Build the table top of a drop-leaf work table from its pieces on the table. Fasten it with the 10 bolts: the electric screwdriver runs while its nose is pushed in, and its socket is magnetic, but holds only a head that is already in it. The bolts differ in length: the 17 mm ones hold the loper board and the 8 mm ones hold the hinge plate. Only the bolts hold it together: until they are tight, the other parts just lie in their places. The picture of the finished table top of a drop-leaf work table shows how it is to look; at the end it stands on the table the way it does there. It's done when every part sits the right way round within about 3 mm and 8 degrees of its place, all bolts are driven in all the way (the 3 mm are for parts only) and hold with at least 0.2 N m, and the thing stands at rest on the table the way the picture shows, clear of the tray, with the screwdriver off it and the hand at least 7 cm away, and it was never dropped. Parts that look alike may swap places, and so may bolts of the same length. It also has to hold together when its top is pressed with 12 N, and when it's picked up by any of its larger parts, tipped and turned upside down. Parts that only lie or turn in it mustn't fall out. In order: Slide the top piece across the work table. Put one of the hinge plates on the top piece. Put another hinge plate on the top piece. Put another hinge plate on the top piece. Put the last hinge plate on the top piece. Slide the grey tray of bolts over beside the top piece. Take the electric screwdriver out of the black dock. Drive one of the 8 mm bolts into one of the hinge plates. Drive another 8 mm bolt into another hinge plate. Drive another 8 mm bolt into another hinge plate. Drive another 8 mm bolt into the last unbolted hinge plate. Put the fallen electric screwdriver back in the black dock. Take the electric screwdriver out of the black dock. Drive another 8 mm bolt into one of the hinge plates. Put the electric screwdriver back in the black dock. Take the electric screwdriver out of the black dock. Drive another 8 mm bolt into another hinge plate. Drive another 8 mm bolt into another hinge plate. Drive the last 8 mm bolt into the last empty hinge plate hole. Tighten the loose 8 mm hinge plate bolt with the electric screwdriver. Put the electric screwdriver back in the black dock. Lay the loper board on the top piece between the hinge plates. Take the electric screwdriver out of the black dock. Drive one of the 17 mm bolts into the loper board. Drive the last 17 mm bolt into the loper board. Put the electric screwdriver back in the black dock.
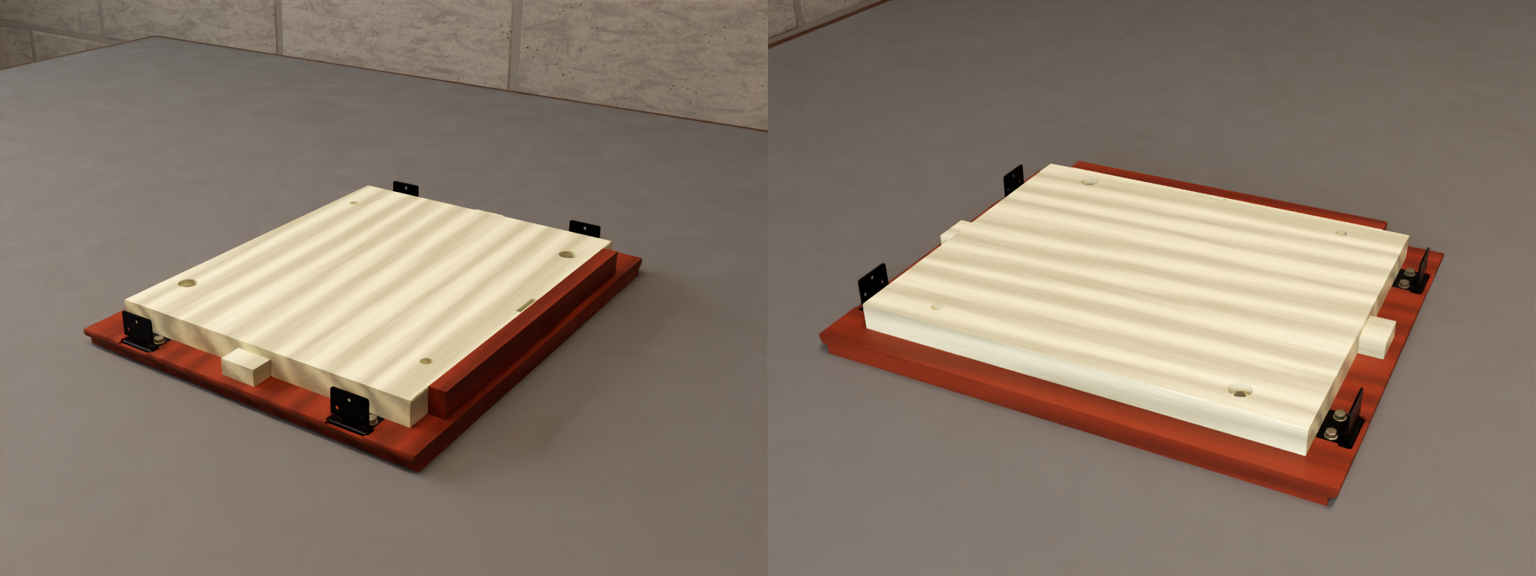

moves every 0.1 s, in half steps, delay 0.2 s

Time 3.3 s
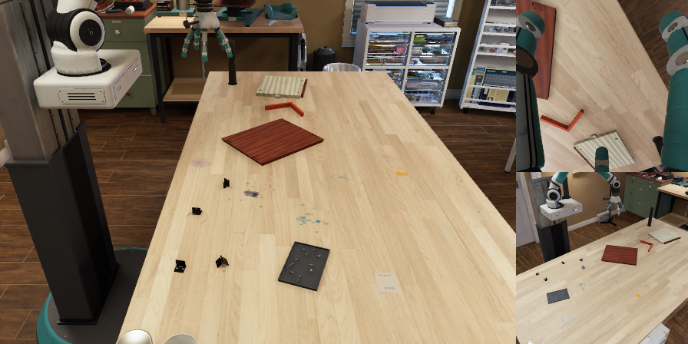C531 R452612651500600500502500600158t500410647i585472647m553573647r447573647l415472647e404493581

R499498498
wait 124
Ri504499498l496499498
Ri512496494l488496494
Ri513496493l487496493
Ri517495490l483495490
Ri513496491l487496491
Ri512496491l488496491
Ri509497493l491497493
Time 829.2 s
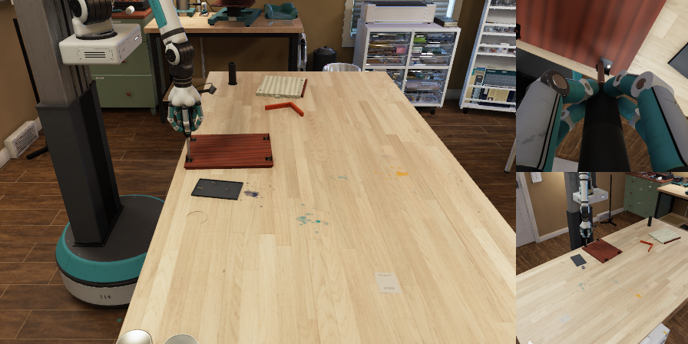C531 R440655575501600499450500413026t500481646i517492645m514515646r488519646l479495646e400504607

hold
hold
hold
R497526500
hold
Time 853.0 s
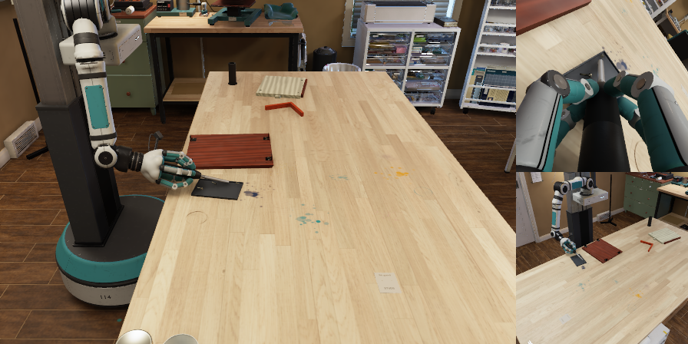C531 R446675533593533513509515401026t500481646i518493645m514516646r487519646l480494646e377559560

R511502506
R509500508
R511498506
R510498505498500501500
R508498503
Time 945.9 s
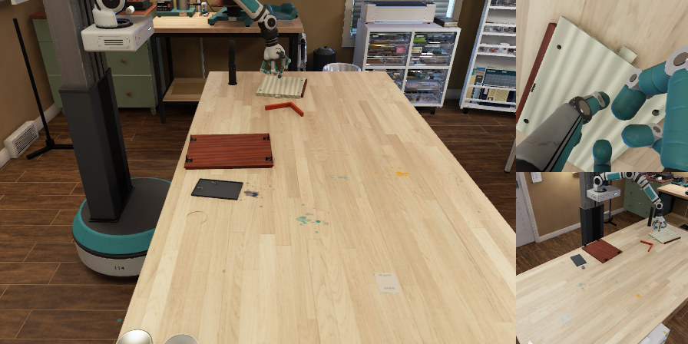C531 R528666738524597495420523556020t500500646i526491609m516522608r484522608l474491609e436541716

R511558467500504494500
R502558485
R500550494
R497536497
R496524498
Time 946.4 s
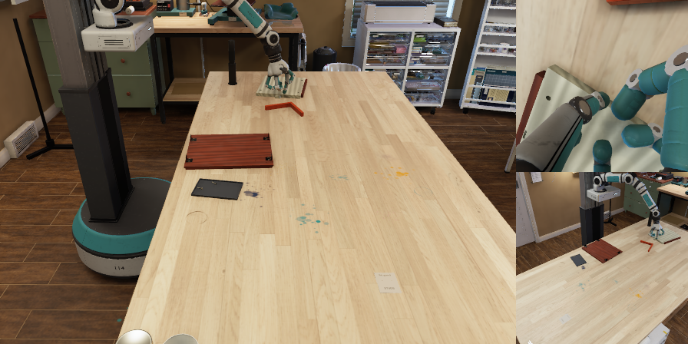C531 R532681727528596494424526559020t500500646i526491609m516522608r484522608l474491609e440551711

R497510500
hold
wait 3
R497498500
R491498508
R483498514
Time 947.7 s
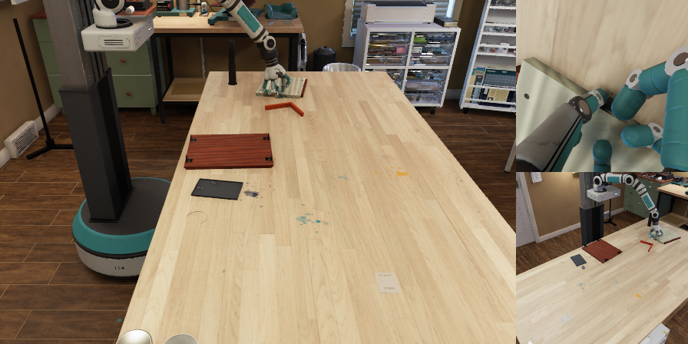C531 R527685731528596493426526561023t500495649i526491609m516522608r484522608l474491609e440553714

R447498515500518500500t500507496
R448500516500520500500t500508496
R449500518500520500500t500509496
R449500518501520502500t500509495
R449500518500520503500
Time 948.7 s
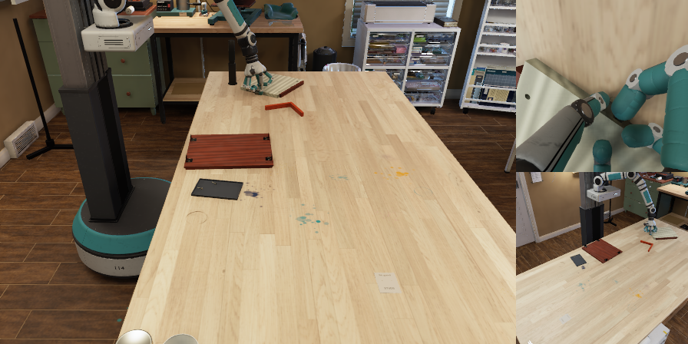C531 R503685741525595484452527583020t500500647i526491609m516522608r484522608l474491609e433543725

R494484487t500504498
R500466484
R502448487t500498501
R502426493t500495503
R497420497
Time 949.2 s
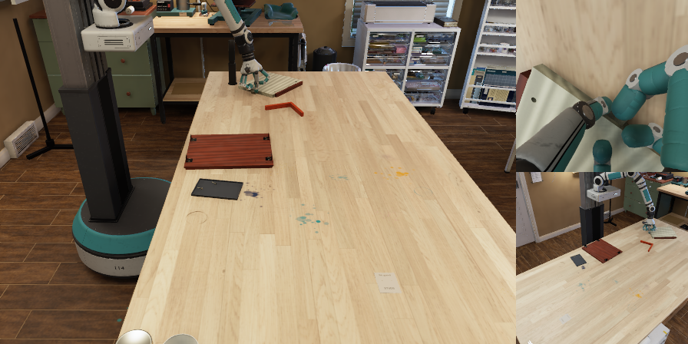C531 R499683741524596483455526586024t500505644i526491609m516522608r484522608l474491609e431539725

R497446500
hold
R499498498t500499500
hold
hold
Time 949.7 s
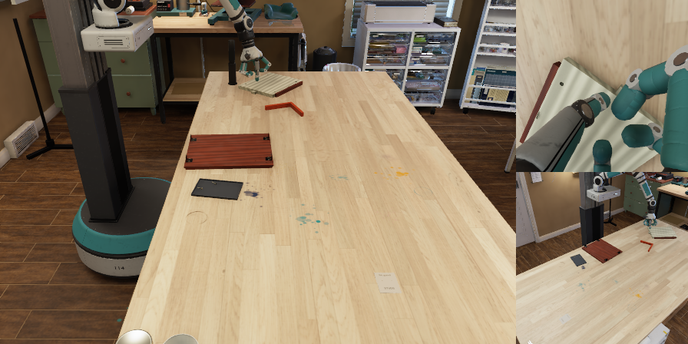C531 R500668740524596483456526586021t500501646i526491609m516522608r484522608l474491609e427528723

hold
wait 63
R499498496
B500501500
R499498493 B500503500
R498498491 B500504500
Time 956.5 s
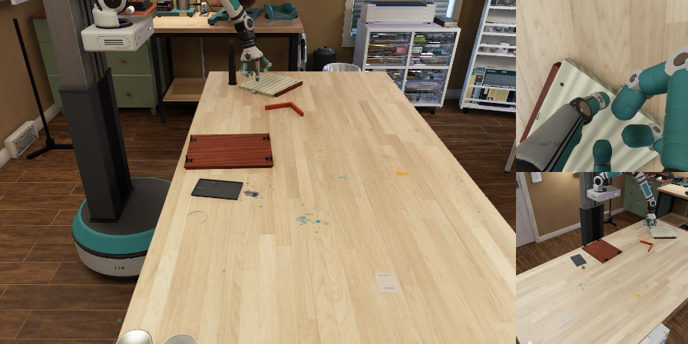C531 R500668740523596483456526586020t500500646i526491609m516522608r484522608l474491609e427528723

R498498489 B500505500
R498498486 B500506500
R497498484 B500507500
R498498483 B500508500
R499496480 B500509500
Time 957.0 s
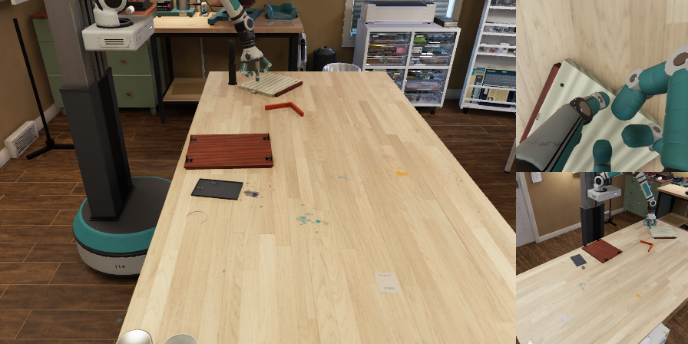C531 R500668740523596483456526586020t500500646i526491609m516522608r484522608l474491609e428528724

R499496477 B499510500
R497498476 B499511500
R497498476 B500512500
R499498474 B500513501
R499498472 B500514501
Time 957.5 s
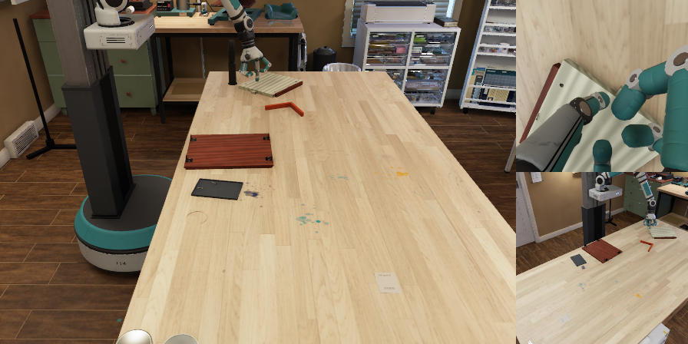C531 R500668740523596483456526586020t500500646i526491609m516522608r484522608l474491609e428527726

R496498469 B500514500
R496498469 B500515500
R498498467 B499515500
R498496467 B499516500
R497496466 B500516500
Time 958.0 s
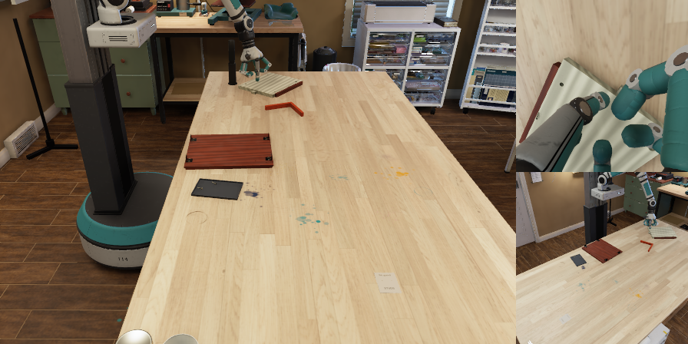C531 R500668740523596483455526586020t500500646i526491609m516522608r484522608l474491609e429525730

R499498466 B500517500
R498500464 B500517500
R497498463 B500517500
R498498464 B500517500
R498498464 B499517500
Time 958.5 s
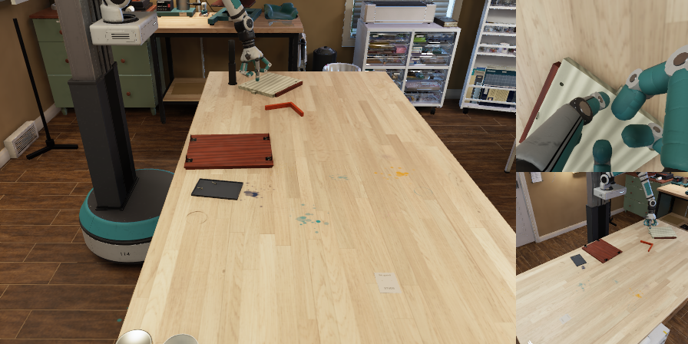C531 R500668740523596483455526586020t500500646i526491609m516522608r484522608l474491609e430524734

R497498466 B499517501
R497496466 B500517501
R499498466 B500516500
R499498466 B500516500
R497498466 B499516500
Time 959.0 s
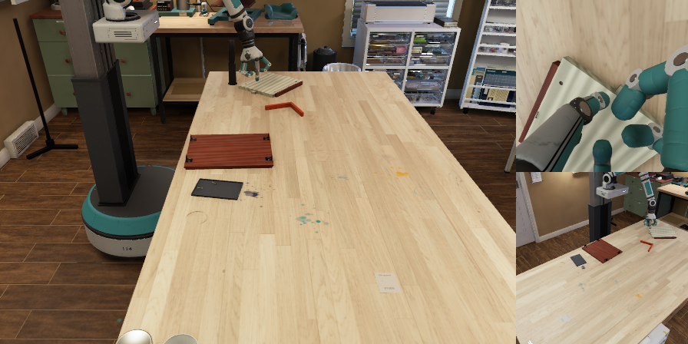C531 R500668740523596483455526586020t500500646i526491609m516522608r484522608l474491609e430523738

R496496469 B499515500
R498498470 B500514500
R498498470 B500514500
R499500472 B500513500
R497498476 B500512500
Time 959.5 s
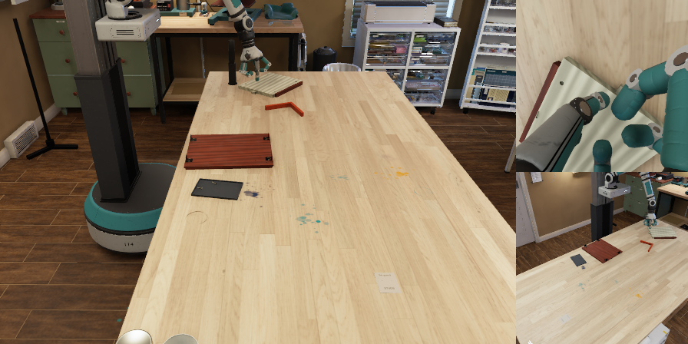C531 R500668740524596483455526586020t500500646i526491609m516522608r484522608l474491609e431522742

R497498476 B500512500
R499498477 B499511500
R499498480 B499510501
R497498481 B500509501
R498498483 B500508500
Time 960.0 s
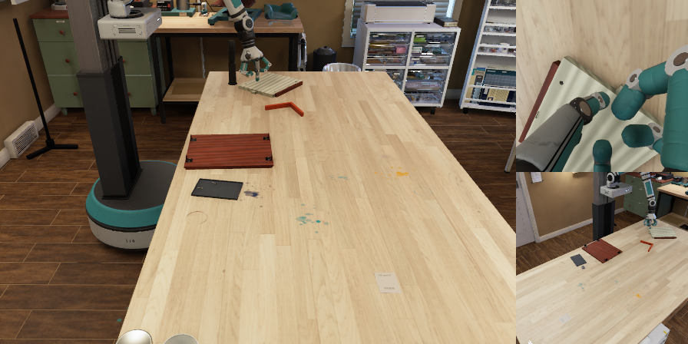C531 R500668741523596483455526586020t500500646i526491609m516522608r484522608l474491609e431521745

R500498484 B500506500
R497498487 B500505500
R496498490 B500504500
R499498493 B500503500
R499498496 B500502500
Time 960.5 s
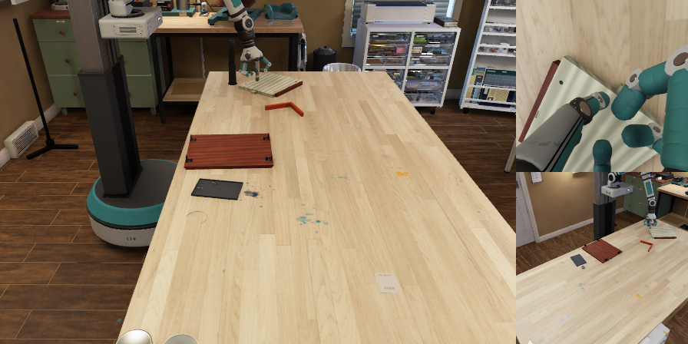C531 R500668741523596483455526585020t500500646i526491609m516522608r484522608l474491609e431521747

R498498494500502500500
R498498491 B500501500
R498498491 B500502500
R498498491 B501503500
R496498493 B501503500
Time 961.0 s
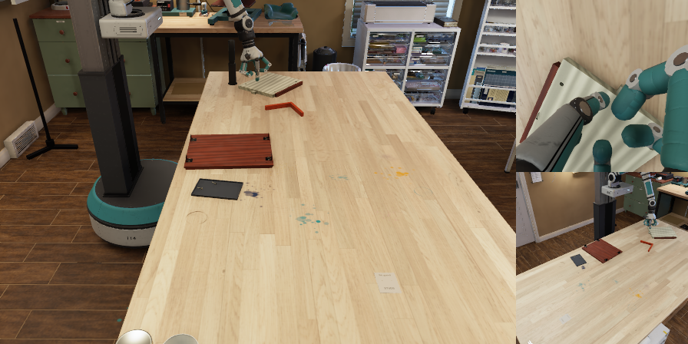C531 R500668740523596483456526586020t500500646i526491609m516522608r484522608l474491609e431521747

R496498490 B501504500
R494498487 B501505500
R494498487 B501507500
R494498484 B502508500
R494498481 B502508500
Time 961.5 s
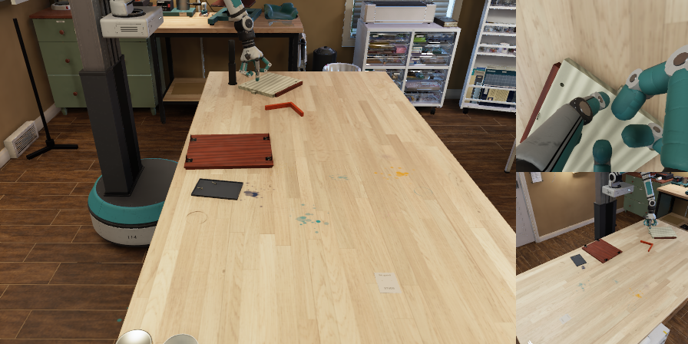C531 R500668740523596483456526586020t500500646i526491609m516522608r484522608l474491609e432521748

R493500480 B502509500
R492498478 B502510500
R493496477 B503511500
R493498477 B503512500
R492500475 B503512500
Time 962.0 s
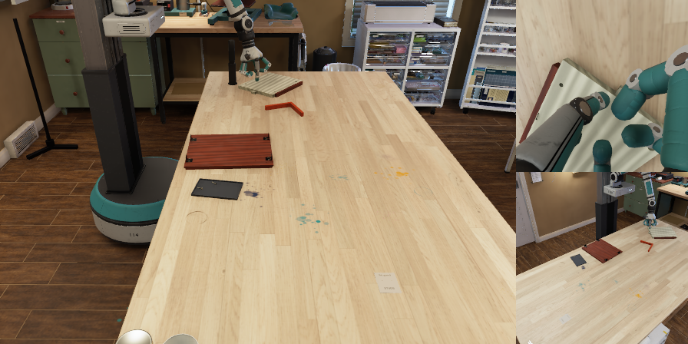C531 R500668740523596483456526586020t500500646i526491609m516522608r484522608l474491609e433520750

R492498473 B503513500
R491498471 B503514500
R491498471 B503514500
R491498471 B503515500
R491498468 B504515500
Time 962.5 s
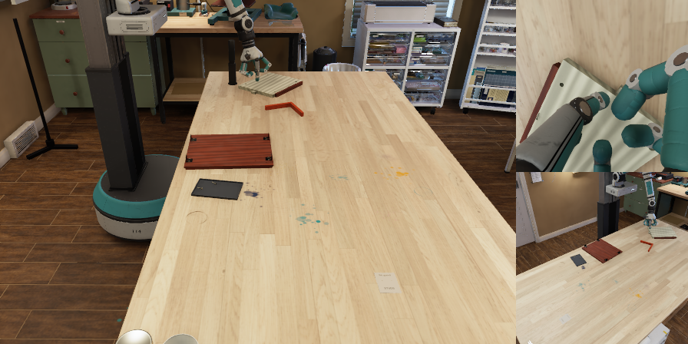C531 R500668740523596483456526586020t500500646i526491609m516522608r484522608l474491609e434520752

R491498468 B504516500
R490498467 B504516500
R488498468 B504516500
R490498467 B504516500
R490500467 B503517500
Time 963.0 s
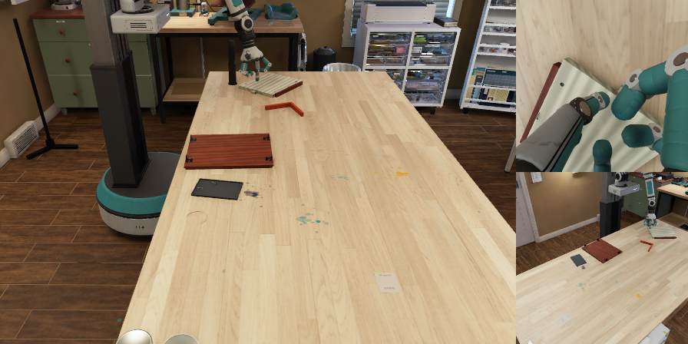C531 R500668740523596483456526586020t500500646i526491609m516522608r484522608l474491609e435519756

R490498467 B503517500
R490498467 B504517500
R491498465 B504516500
R490500467 B504516500
R490498467 B504516500
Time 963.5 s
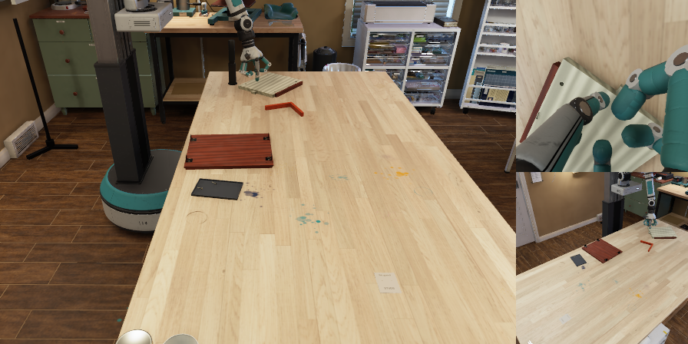C531 R500668740523596483456526586020t500500646i526491609m516522608r484522608l474491609e436519760

R490498467 B504516500
R491498468 B504516500
R489498470 B504516500
R491498471 B503515500
R491498471 B503514500
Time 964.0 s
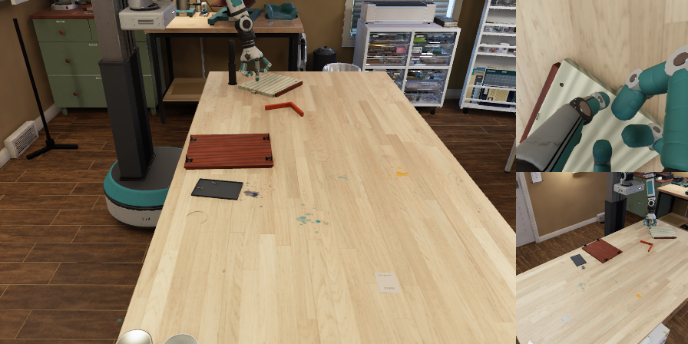C531 R500668740523596483456526586020t500500646i526491609m516522608r484522608l474491609e438519763

R492498473 B503514500
R492498473 B503514500
R492498475 B503513500
R492498475 B503512500
R493498477 B503511500
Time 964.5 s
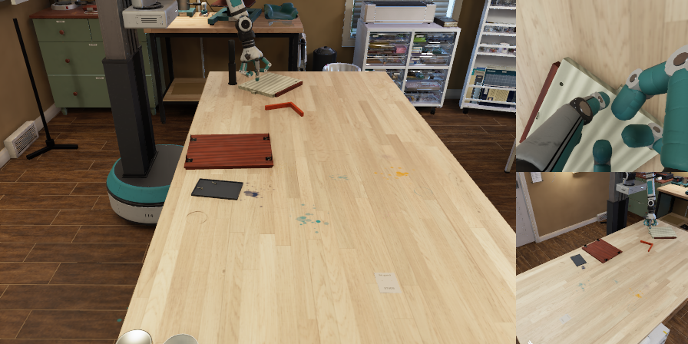C531 R500668740523596483456526586020t500500646i526491609m516522608r484522608l474491609e438519766

R493498480 B502510500
R494498481 B502509500
R493498482 B502509500
R494498484 B502508500
R494500487 B502507500
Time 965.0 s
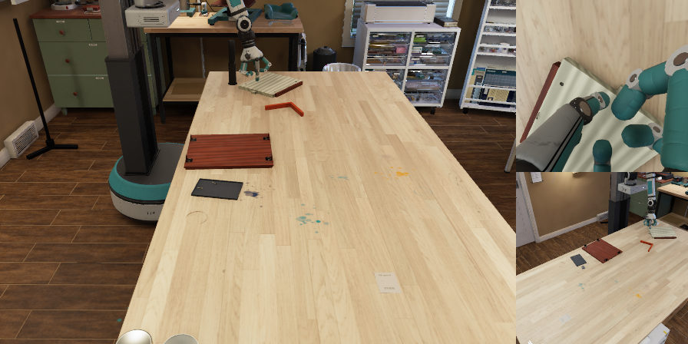C531 R500668740523596483456526586020t500500646i526491609m516522608r484522608l474491609e439519769

R495498488 B501506500
R496498490 B501505500
R496498493 B501504500
R498500494
B500502500
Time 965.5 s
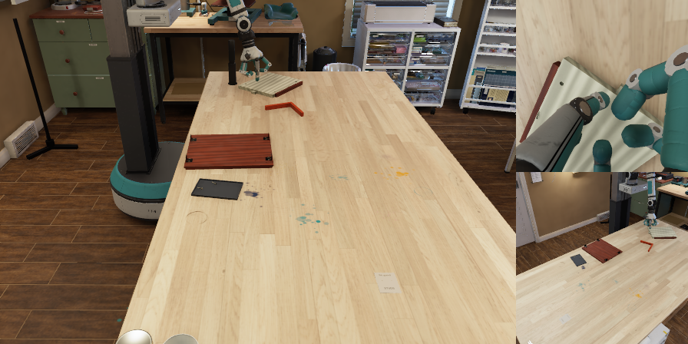C531 R500668740523596483456526586020t500500646i526491609m516522608r484522608l474491609e439519770

R497498497
hold
hold
hold
hold
hold
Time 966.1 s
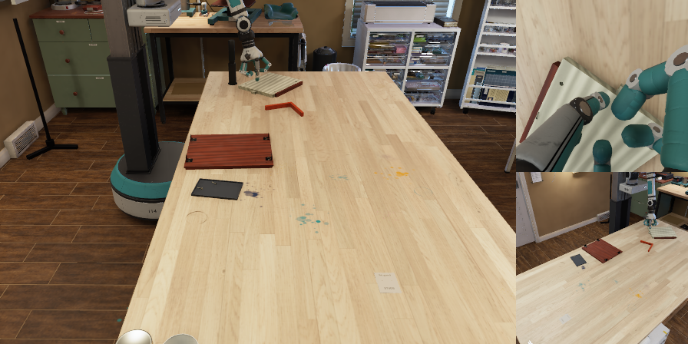C531 R500668740523596483456526586020t500500646i526491609m516522608r484522608l474491609e439519771

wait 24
Rt500494503i502500505m501501505r499501505l499500505
Rt500471509i519494526m507509523r493509523l482494526
Rt500439508i553483534m521529537r479529537l447483535
Rt500428499i573476519m531543531r469542531l427476519
Rt500442492i566479495m527538515r473537515l434479495
Ri539488485l462488485
Rt500486495i516495489m506508499r494508499l485495489
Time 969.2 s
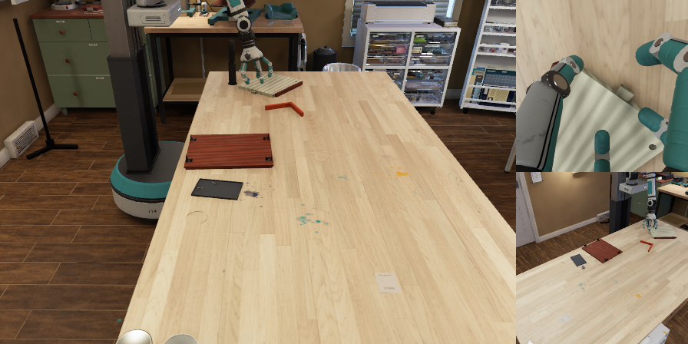C531 R500668740523596483456526586102t500443656i574476645m535548646r465548646l426476645e439519771

Rm504505499r496505499l494498495
Rt500497499r497504499
Rl496499496
R497498500502504499500t500502500m499499500r500499500l498499498
R497498500506516498500t500506501i499500500m497497501r502497501
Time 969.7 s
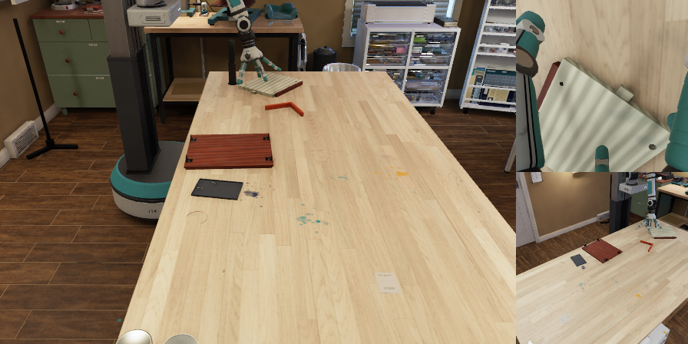C531 R500668740523596483456526586158t500409647i612464630m553572647r448572647l389464631e439519771

R498500501507530496500t500512503i496501503m494493503r505493503l501500501
R497500503510542494500t500521505i494502505m489485505r511485505l504501503
R496500501515552492500t500520503i494502505m489485504r511485504l507503506
R496498501518558493500t500523502i494502505m487481503r514481503l506502505
R496500501518562493500t500515499i494502505m491488500r509488500l506502505
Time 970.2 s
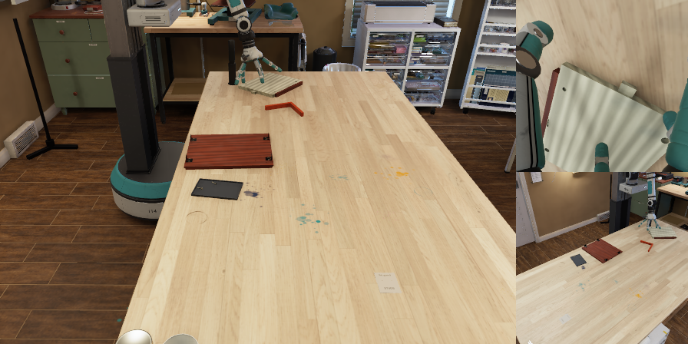C531 R500668741523596483475522594143t500422650i609465632m547565650r452565650l390464632e439519771

R497498503516564491500t500513498i494502504m492489499r508489499l506502505
R497498503518566493500t500508496i494502504m495493497r505493497l506502504
R496498501516566494500t500504496i494502504m497495496r504495496
R496500501516564494500t500477497i511496491m511515496r489516496l489496490
R497500503516564494500i512496491
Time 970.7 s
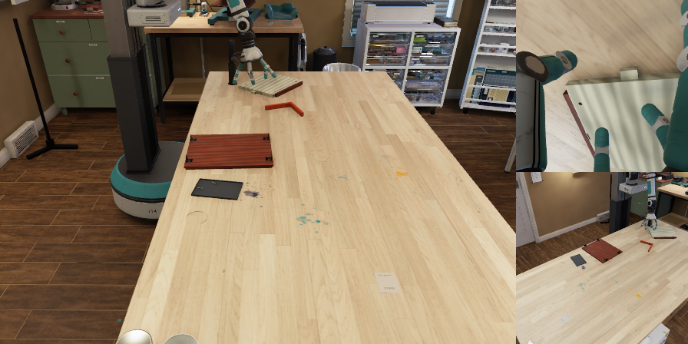C531 R499668741521597486534506594091t500449649i600468639m532544651r468544651l399467639e439519770

R496500501516564494500t500505499i512496491m497496498r503496498l489496491
R496500501516566494500t500514499i506498495m493490498r507490498l494499496
R496500501514566495500t500501499m501502499r499502499l498500498
R497498503514564495500t500489500i501500499m506508500r494508500
R497498503514564495500t500499500i503499497m500501500r499500500l499500499
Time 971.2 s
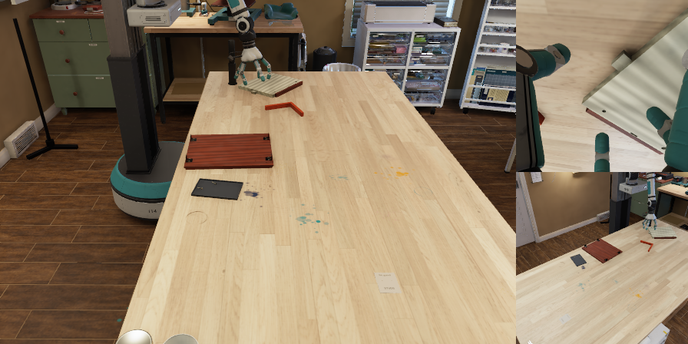C531 R498669741518598489579492561106t500439647i611464631m536550647r464550647l389463630e439520770

R496500501514566495500t500501500m499499500r501498500l498499498
R496500501514566495500t500501500i502499498m500500499r500500499l497499497
R497500503513566497500t500499500m501500500r500501500
R497500503513566497500t500502500m499498500r501499500
R497500503513566497500t500503500m497496500r503496500l497499497
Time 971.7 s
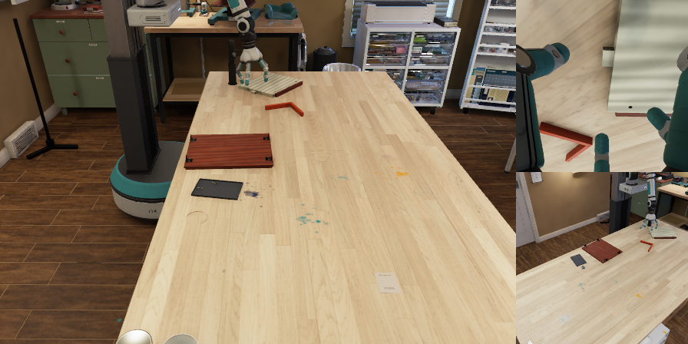C531 R498669742516598491599484502108t500438647i611464631m536550647r463550647l390464632e439520769

R496498501513566497500t500504500
R496500501511566498500t500504500m497496500r503496500
R496500501511566498500t500504500m497496500r503496500
R495500504513566499500t500504500m497496500r503496500
R496500501513566499500t500505500m497496500r503496500
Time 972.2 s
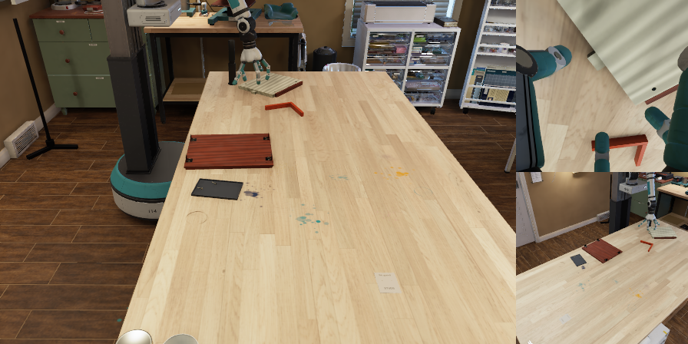C531 R497669743514599494579485441102t500441647i611463631m535548647r465548647l390464632e439521769

R496500501511566498500t500505500m497496500r503496500
R496498501510566499500t500505500m497496500r503496500
R497498503510566499500t500505500m497496500r503496500
R497500503510566499500t500505500m497496500r503496500
R496500501511566501500t500505500m497496500r503496500
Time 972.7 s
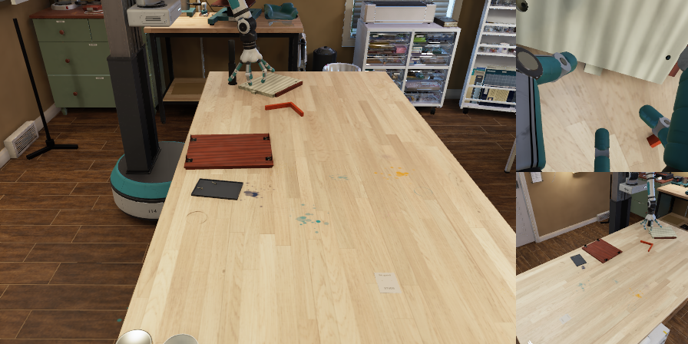C531 R496670743511599496523494403087t500449647i611463631m530541647r470542647l390464632e439521768

R496500501511568501500t500506498m497496499r503496499
R496500501510568502500t500506496m497496497r503496497
R497500503510566502500t500505495m497496496r503496496
R497498503507566502500t500505494m497495494r503496495
R496498501507566502500t500503499i501500499m498497499r502497499l498499498
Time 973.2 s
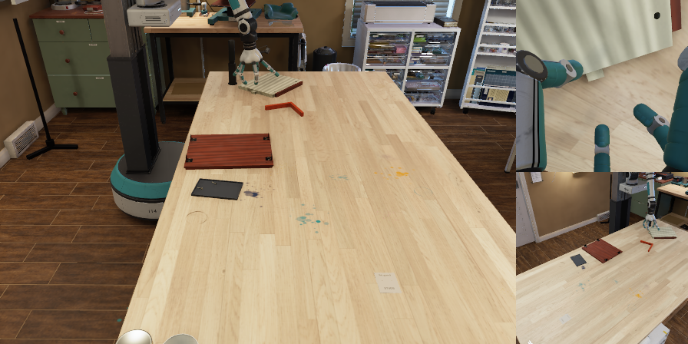C531 R496670744509600499460503409071t500458645i611463631m526535646r474536646l390464632e440522768

R497498503508566503500t500511496i499501501m494491496r506491496l500499500
R497500503508568503500t500514494i496502504m492489495r508489495l503501503
R496500501508568503500t500519489i494502505m489486491r511485491l506502505
R494502502508566503500t500512493i492502506m493491494r507490494l508503506
R495502504507566505500t500508493m492489486r508489485l506502505
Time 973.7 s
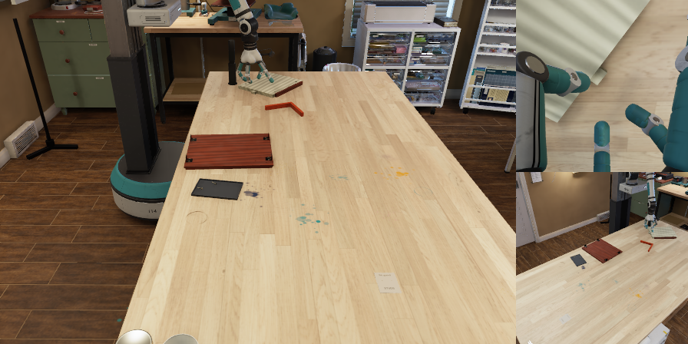C531 R495671744507600502413507451045t500471638i609465633m519525639r481526639l390464632e440523767

R497502503507566505500t500483506i508497493m502503498r498503498l492497493
R496502501505562503500t500485503
R496502501504556505500t500492502m505506505r496506505
R496504501504544505500t500501498m502502502
R498506501503530503500
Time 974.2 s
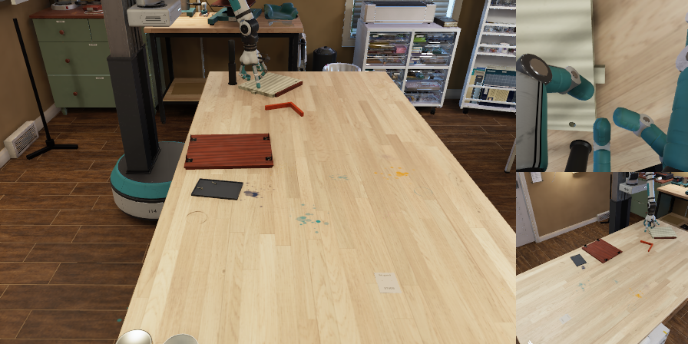C531 R494671745505600505401505511033t500470634i609464633m513518630r487518630l391464632e440524766

R498508501500516500500t500501500i501500499l499500499
R498508501500506500500t500501500
R497506500t500504500
Rt500503498i501500499m499499499r501498499l500500499
Rt500505497i499501501m497496498r502496498l502501502
